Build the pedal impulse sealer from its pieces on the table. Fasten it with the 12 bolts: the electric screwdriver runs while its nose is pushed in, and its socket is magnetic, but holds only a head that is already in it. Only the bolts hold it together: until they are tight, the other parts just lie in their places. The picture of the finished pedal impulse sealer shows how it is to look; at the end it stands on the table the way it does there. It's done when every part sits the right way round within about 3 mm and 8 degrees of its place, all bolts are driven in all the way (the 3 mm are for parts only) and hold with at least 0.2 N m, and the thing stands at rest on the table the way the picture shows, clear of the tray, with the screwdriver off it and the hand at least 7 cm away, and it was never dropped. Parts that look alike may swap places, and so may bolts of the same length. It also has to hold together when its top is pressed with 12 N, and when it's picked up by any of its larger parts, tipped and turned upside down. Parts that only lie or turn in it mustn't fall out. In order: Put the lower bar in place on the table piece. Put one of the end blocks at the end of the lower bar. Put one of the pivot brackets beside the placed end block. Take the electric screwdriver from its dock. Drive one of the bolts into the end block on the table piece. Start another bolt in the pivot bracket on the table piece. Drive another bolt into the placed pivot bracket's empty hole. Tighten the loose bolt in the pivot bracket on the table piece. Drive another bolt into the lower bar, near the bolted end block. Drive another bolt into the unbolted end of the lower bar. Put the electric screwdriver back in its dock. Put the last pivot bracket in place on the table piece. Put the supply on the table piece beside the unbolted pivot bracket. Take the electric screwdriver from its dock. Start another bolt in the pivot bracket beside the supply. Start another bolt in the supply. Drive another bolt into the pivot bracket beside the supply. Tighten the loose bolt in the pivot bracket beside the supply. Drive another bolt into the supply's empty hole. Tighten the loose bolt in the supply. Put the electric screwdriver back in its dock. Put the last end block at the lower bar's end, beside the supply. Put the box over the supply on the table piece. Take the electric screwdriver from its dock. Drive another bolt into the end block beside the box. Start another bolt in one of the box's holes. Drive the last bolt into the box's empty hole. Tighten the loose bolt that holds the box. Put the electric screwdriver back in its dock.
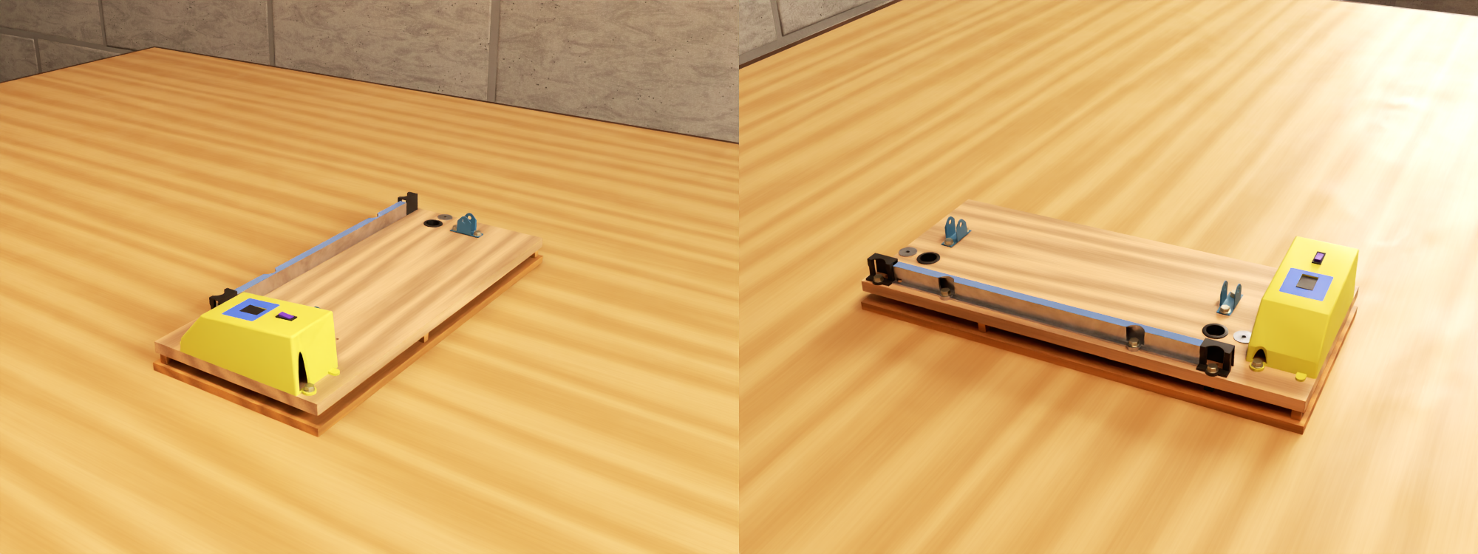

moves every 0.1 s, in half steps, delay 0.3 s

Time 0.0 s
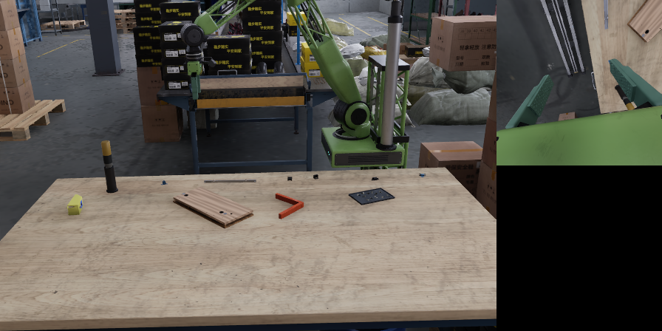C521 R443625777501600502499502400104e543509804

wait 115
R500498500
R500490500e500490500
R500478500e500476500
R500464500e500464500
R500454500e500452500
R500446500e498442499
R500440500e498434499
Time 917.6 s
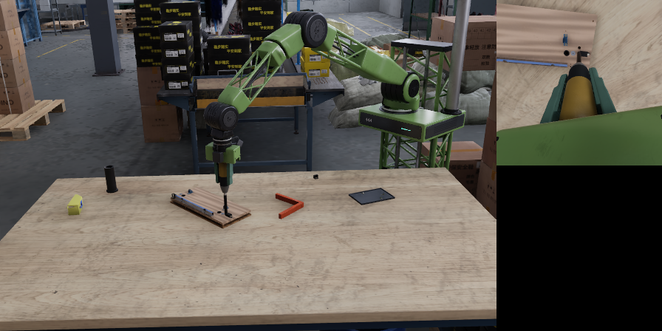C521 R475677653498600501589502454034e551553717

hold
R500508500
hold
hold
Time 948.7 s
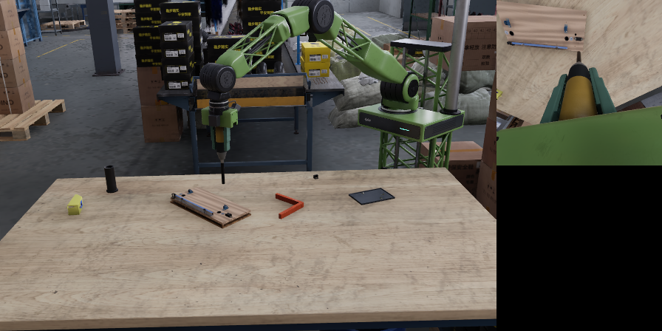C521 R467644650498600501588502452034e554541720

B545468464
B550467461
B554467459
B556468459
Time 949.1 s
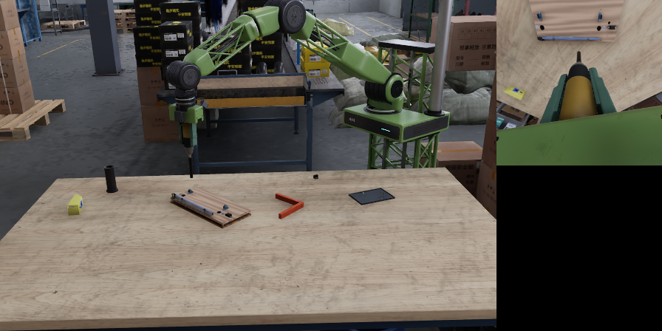C521 R434644669499600501583502445034e524541732

B555470460
B552473462
B548478465
B541483470
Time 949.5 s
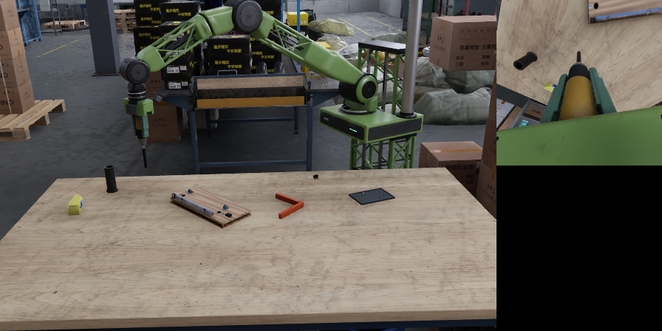C521 R387644699499600501576501435034e485541750

B533487477
B523492484
B513496491
hold
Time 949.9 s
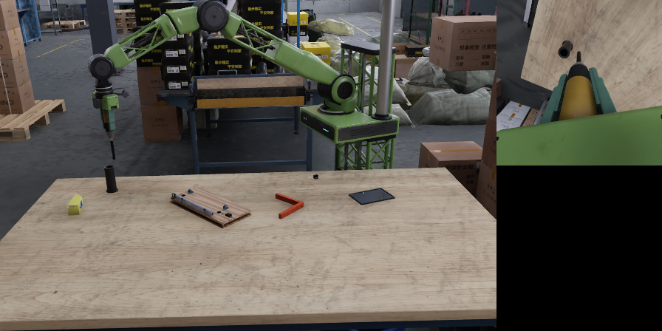C521 R356644723499600501569501428034e459541765

hold
hold
hold
hold
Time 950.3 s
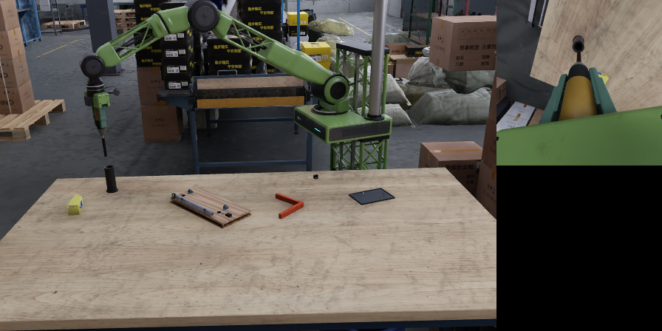C521 R352644726499600501568501427034e454541767

hold
hold
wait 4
R502502501
R502514504
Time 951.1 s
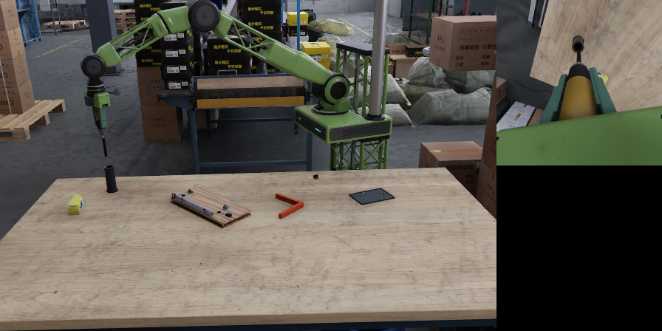C521 R352644726499600501568501427034e454541767

R503526507
R502530508500502500500
R503524507
R502512504
hold
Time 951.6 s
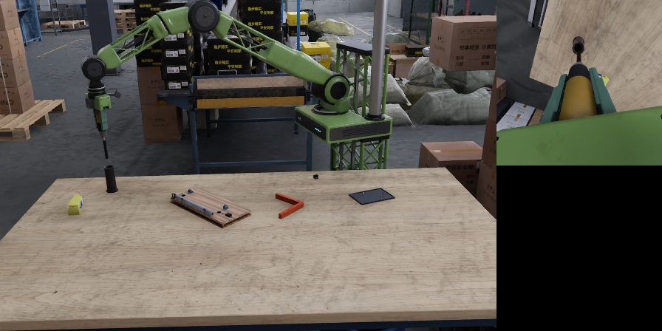C521 R352649728499600501568501427034e453542767

hold
hold
hold
hold
hold
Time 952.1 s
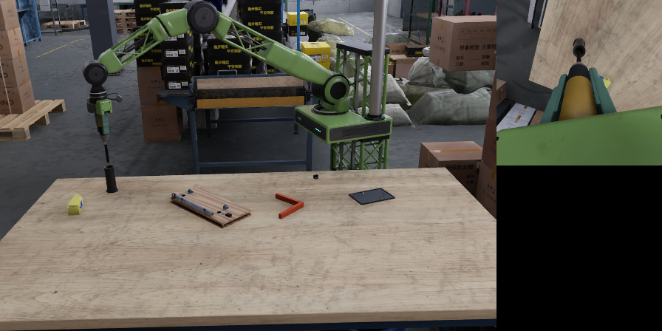C521 R352651728499600501568501426034e453543767

hold
R500500500
R500504500
R499508497
R498508499
R500508500
R502508501
R500510500
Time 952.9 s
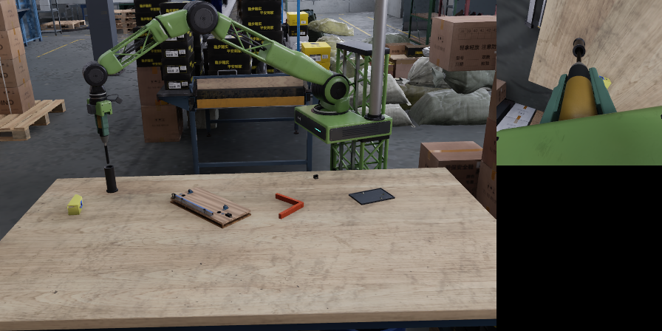C521 R352653728499600501568501426034e453544767

R500510500
R500508500
R503508499
R503510499
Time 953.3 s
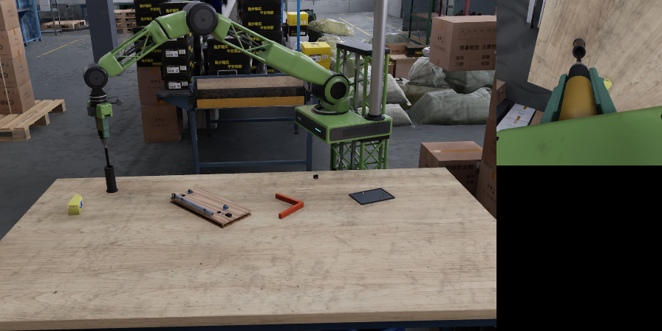C521 R352656728499600501568501426034e452545767

R500510500
R499508502
hold
R502500501
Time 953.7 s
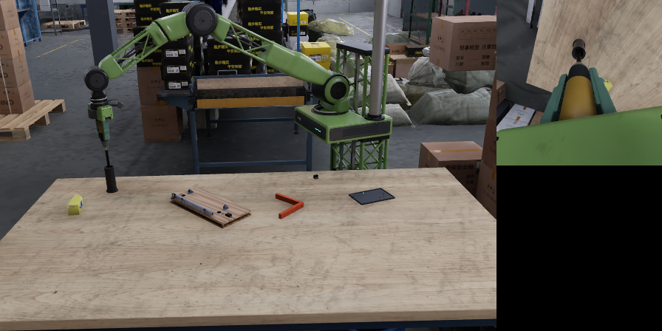C521 R352658728499600501568501426034e452546766

hold
hold
hold
R500506500
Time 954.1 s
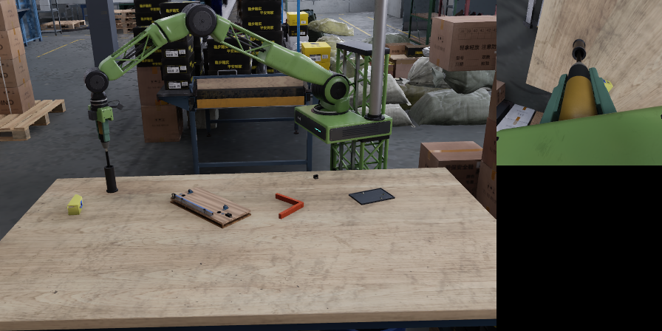C521 R352659728499600501568501426034e452546766

R498520499
R498534499
R500542500
R502544501
R502546501
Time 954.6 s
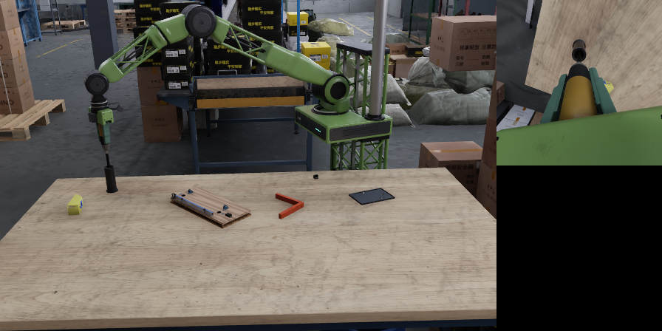C521 R352663728499600501568501426034e450548766

R502544501
R502538501
R500528500
R500520500
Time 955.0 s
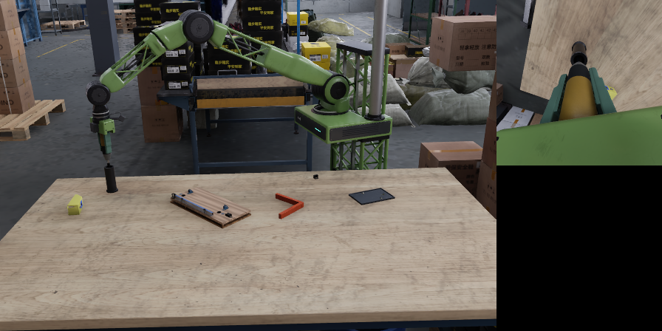C521 R353675728499600501568501426034e448553765

R500512500
hold
hold
hold
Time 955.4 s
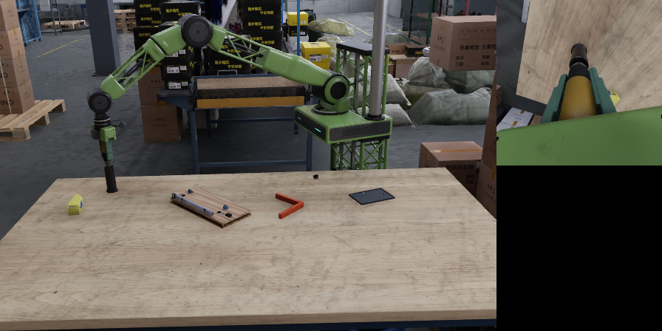C521 R353679728499600501568501426034e447556765

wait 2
R500500500
R500504500
R500504500
R500504500
hold
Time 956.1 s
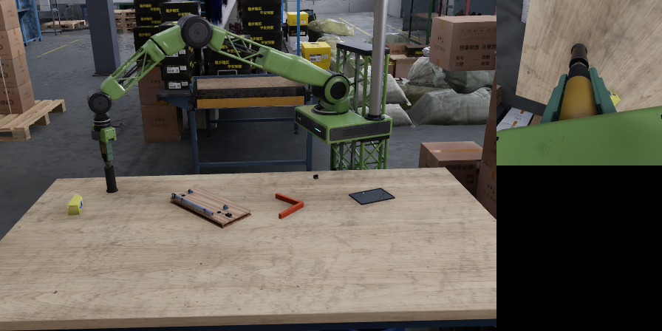C521 R353680728499600501568501426034e446556764

R500500500
R500500500
hold
R498500499
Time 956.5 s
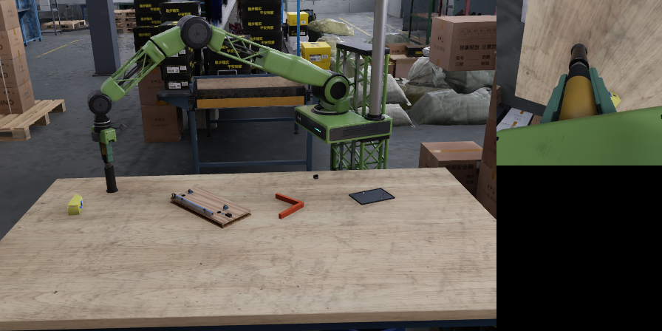C521 R353680728499600501568501426034e446557764

hold
R500500500
hold
R500502500
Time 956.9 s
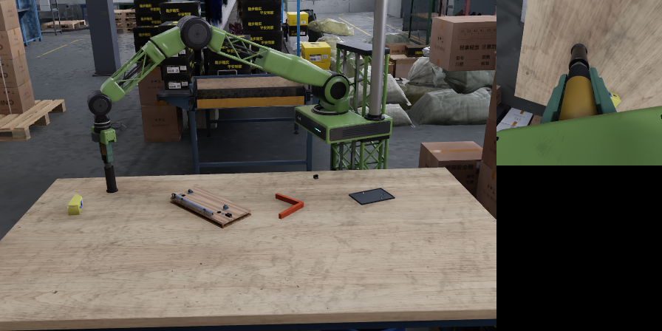C521 R352681728499600501568501426034e446557764

hold
R500502500
R500502500
R500504500
R500498500
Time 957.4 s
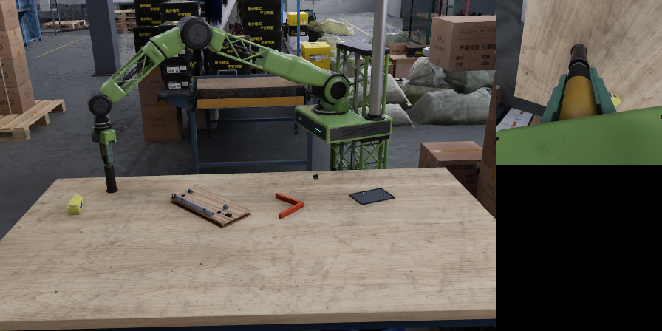C521 R352681728499600501568501426034e446558764

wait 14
R501500498500500500515
hold
R500500500500500500509
hold
hold
hold
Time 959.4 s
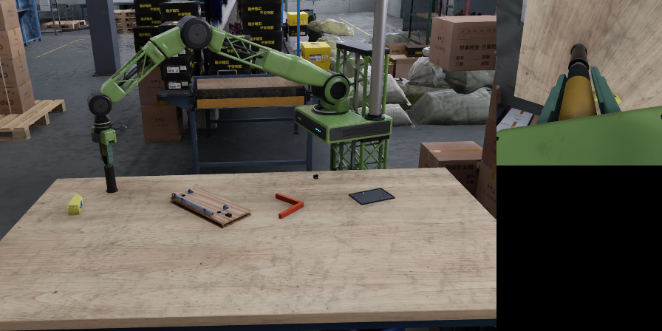C521 R353681728499600501568501426048e446558764

R500498500
R500488500
R502474501
R502460501499500502505
R502452501
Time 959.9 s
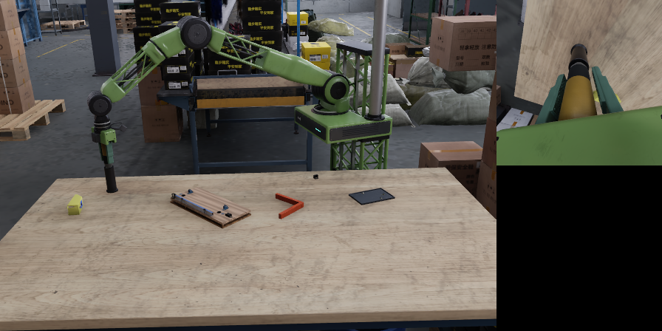C521 R352680728499600501568501426043e446557764

R502442501500500500496
R502436501
R500434500
R498440499
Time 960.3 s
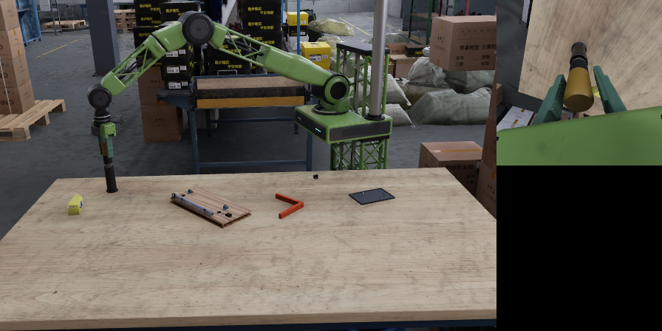C521 R353670728498600501568502426046e449550766

R501452498500502500500
R504466498499506502500
R503472495495516507500
R505472493493524510485
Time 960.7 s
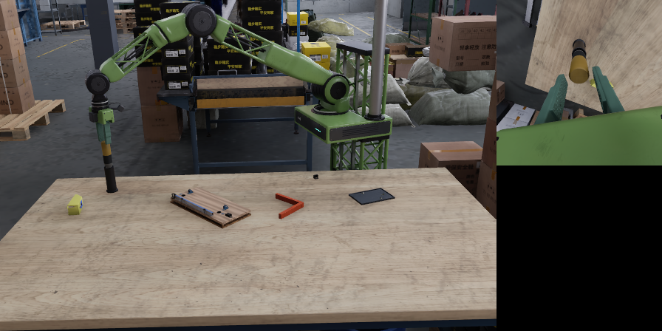C521 R353657728498600501567502426045e452544767

R509474494493526510500
R511478495493526510500
R508480496493522510500
R506482495494518508500
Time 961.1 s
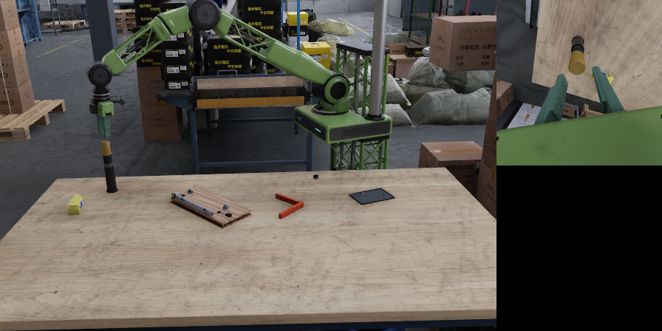C521 R354651727492600497555502416031e457537768

R506486495497514505500
R505490496498508503500
R503494499
hold
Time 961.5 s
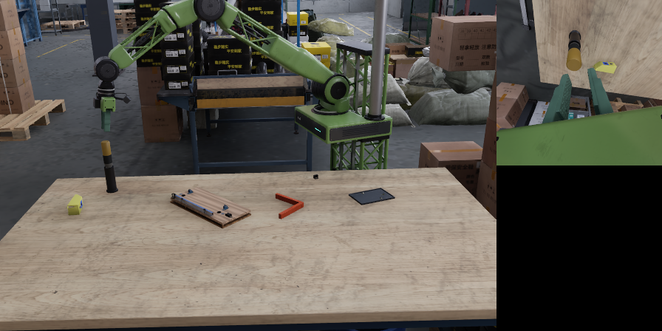C521 R355647726485599495542502409030e461531768

R500500500
hold
hold
B498500500
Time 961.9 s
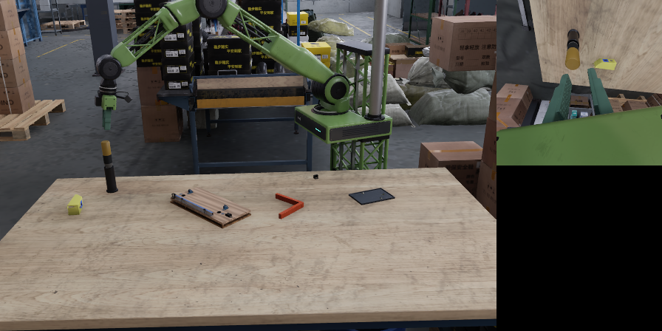C521 R356646726484599495541502409030e462530768

B494502500
B489504499
B483505499
B478507498
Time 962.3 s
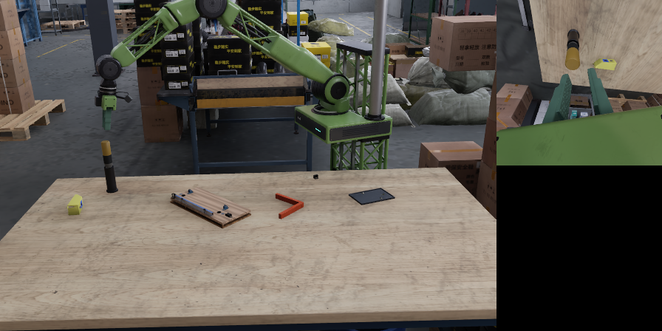C521 R356646726484599495541501409030e463530768

B474509498
B469510498
B464511498
B460513497
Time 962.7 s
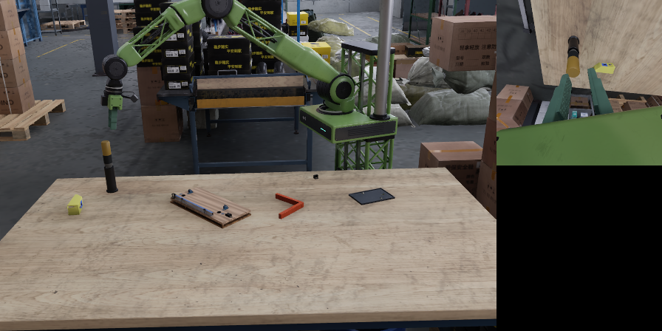C521 R364646727484599495540501409030e472530769

B457515497
B453515497
B449516497
B445518496
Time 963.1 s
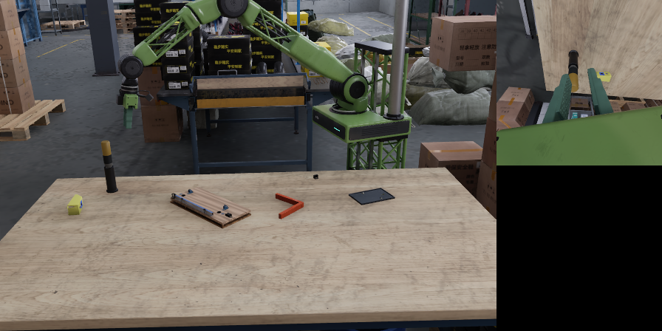C521 R381646729484599495540501408030e490530770

B442518496
B440518496
B438519496
B435520496
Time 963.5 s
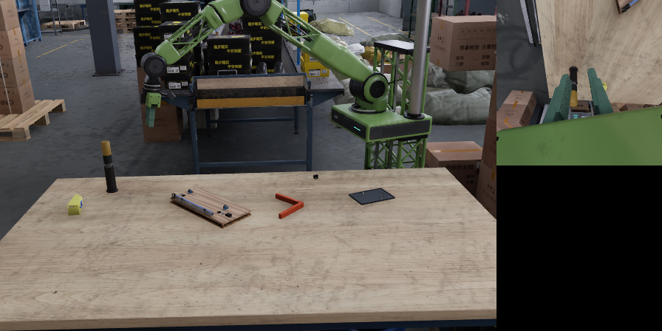C521 R408646731484599495539502408030e515530771

B433520496
B432520495
B432520495
B431520495
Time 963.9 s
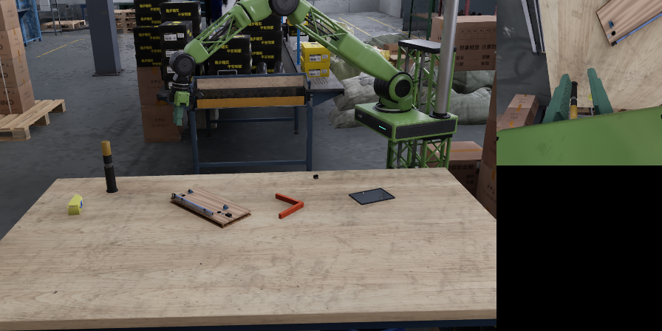C521 R432646734484599495538502407030e544530773

B431519496
B431519496
B432519495
B433519495
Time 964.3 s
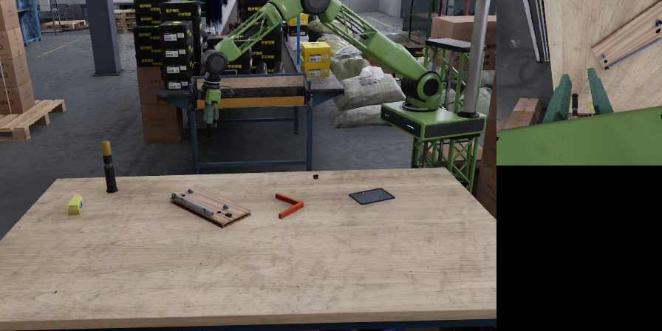C521 R467646738484599495536502407030e575530775

B434518496
B435516496
B438516496
B441516496
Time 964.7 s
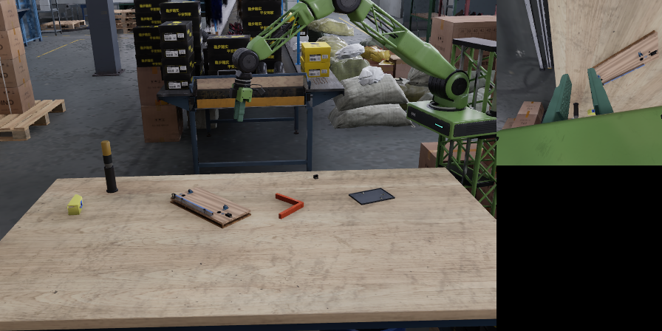C521 R497646741484599496535502406030e605530776

B443514496
B446513496
B450513497
B454512497
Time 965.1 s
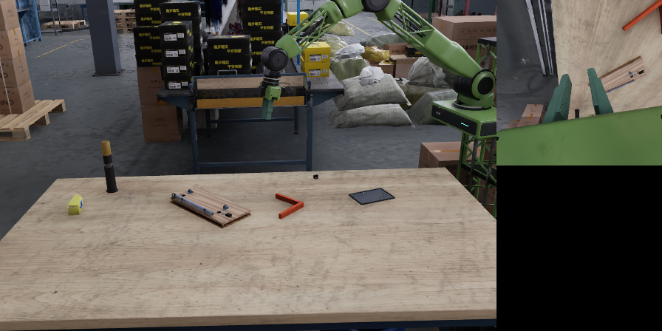C521 R520646743484599496534502406030e632530778

B458510497
B462509497
B466508498
B471507499
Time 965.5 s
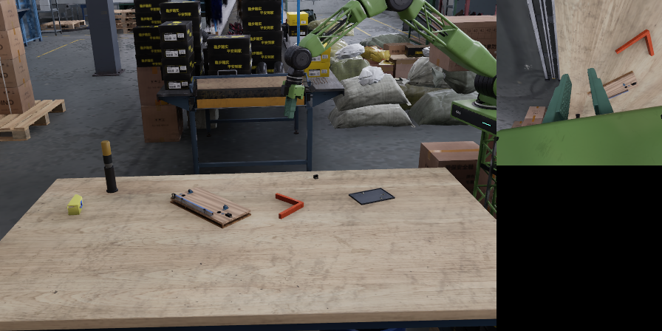C521 R542646746484599496533502406030e653530779

B476506499
B481504498
B486503499
B491502499
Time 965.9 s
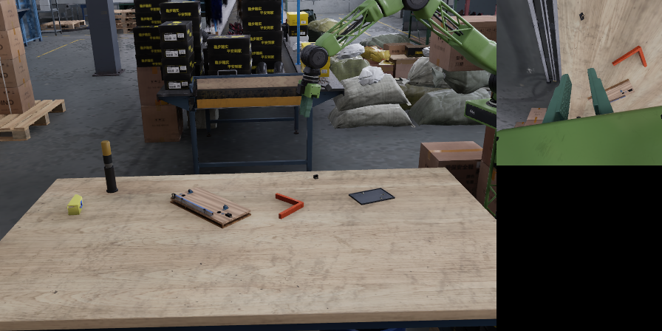C521 R557646747484599496532502405030e667530780

hold
hold
hold
hold
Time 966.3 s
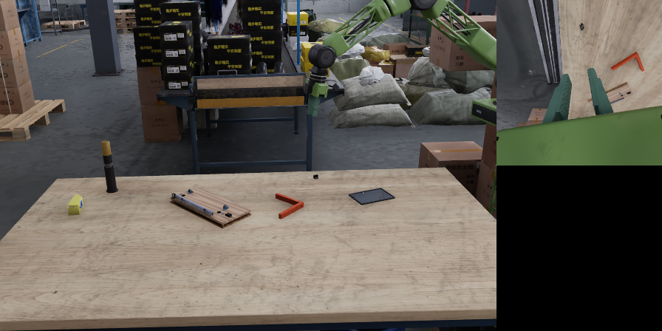C521 R561646748484599496532502405030e671530780

hold
hold
hold
hold
hold
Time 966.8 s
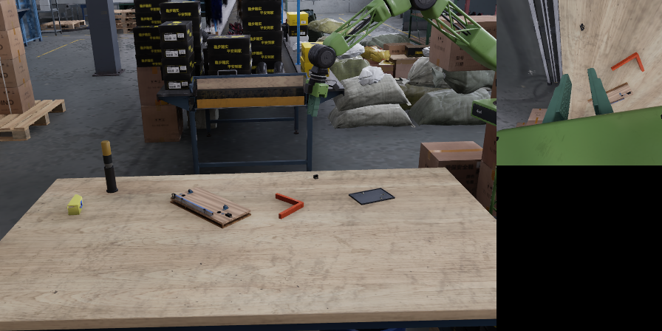C521 R561646748484599496532502405030e671530780

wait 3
R500512500
R499528497
R498548496
R499564494
R499578494
R497586493
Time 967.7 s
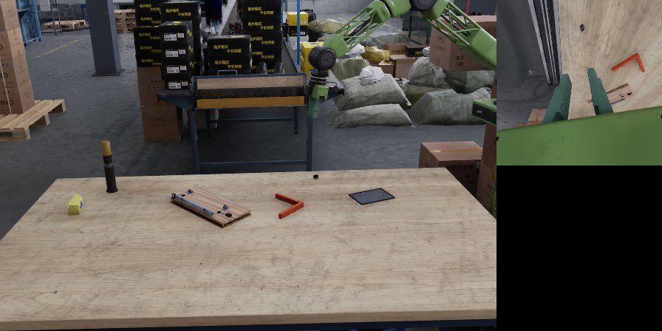C521 R561652748484599496532502405030e669532780

R497592493500498500500
R497594493
R498592492
R498590489
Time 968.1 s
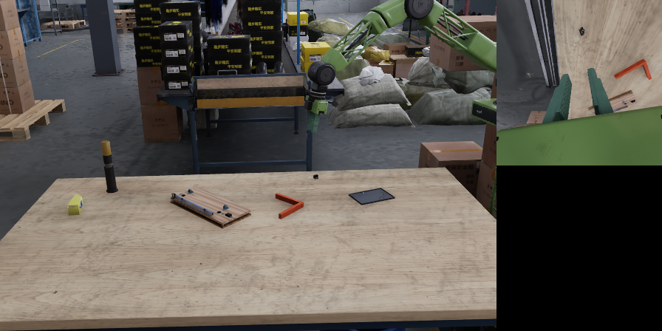C521 R561668747484599496532501405030e663542777

R497586491
R497580493
R498566496
R499556497500498500500
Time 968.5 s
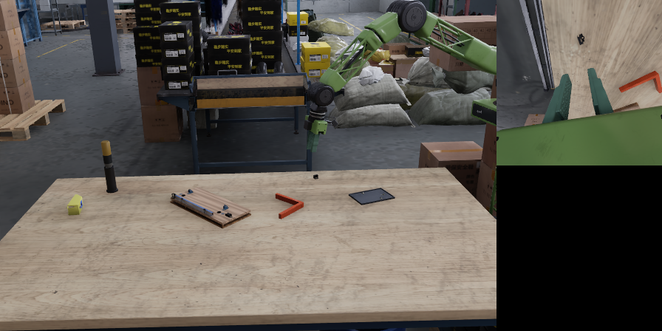C521 R560691744484599496533501406030e657555774

R501542498
R501532498
R501516498
hold
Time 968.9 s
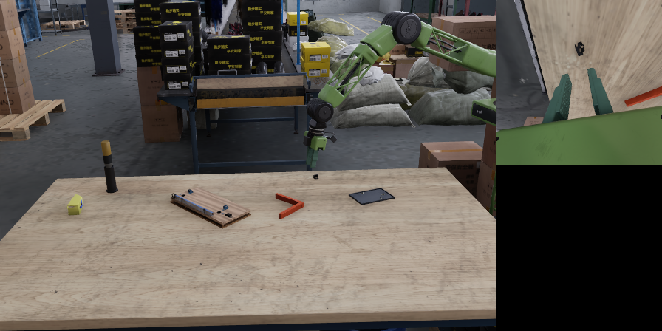C521 R560702744485599496534501406030e653563773

hold
R500502500
hold
R500500500
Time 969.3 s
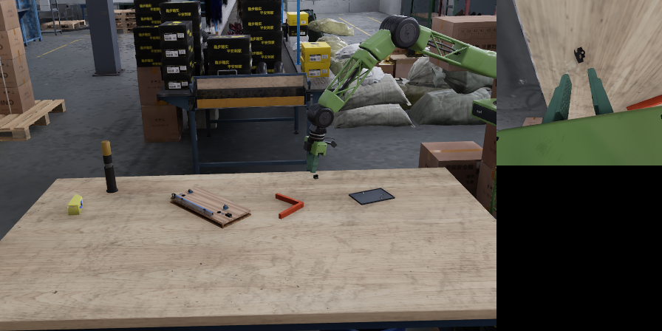C521 R560705743484599496534501406030e653565773

hold
hold
hold
hold
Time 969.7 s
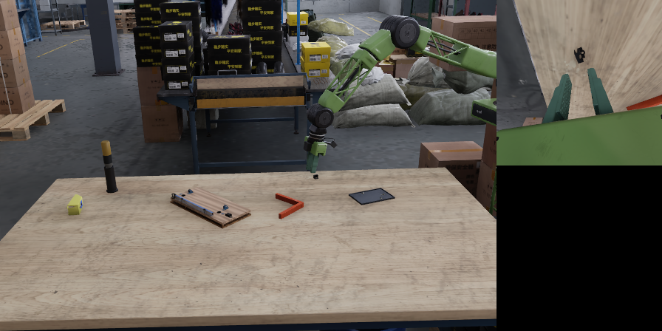C521 R560706743484599496534501406030e653565772

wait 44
R502496501
R505484503
R513474509500496500500
R534476521503486499500
R552486533505478496492
R562494537505472493500
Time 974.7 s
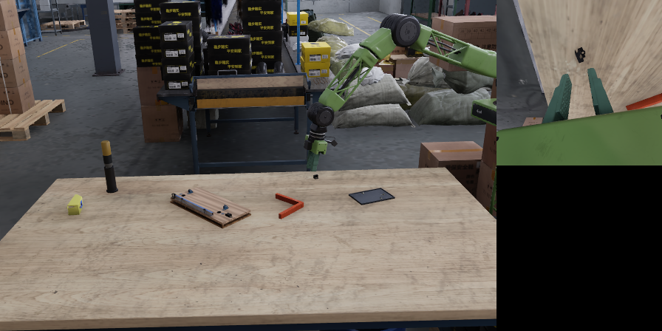C521 R563702745484599496536502407030e654562773

R565498539505468493500
R567500541506466492500
R564498541506464492500
R563500543506464492500
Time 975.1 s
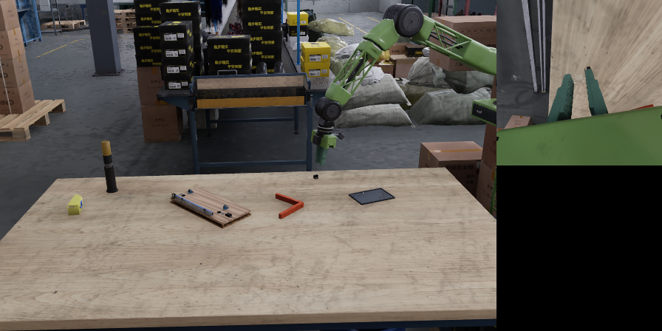C521 R577701753489599496556503417022e658552777

R561500542507466493500
R559500538507468493500
R556502536505472493500
R550500534503476495500
